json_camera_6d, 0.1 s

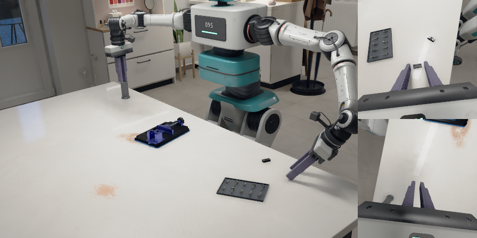R -269 -193 1875, 6 92 38, -66 32 -67, 15. L 379 176 1303, -49 65 58, 46 -37 81, 44. Base. Camera 703, -6 -92 -38
{"right": {"position": [-0.269, -0.193, 1.875], "rotation": [0.745, 0.212, -0.632, -0.664, 0.325, -0.674], "gripper": 0.015}, "left": {"position": [0.379, 0.176, 1.303], "rotation": [-0.737, -0.665, 0.116, 0.461, -0.370, 0.806], "gripper": 0.044}, "base": [0.000, 0.000, 0.000]}

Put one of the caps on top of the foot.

{"right": {"position": [-0.269, -0.193, 1.875], "rotation": [0.746, 0.211, -0.632, -0.663, 0.325, -0.674], "gripper": 0.015}, "left": {"position": [0.380, 0.176, 1.303], "rotation": [-0.739, -0.663, 0.119, 0.461, -0.370, 0.807], "gripper": 0.044}, "base": [0.000, 0.000, 0.000]}
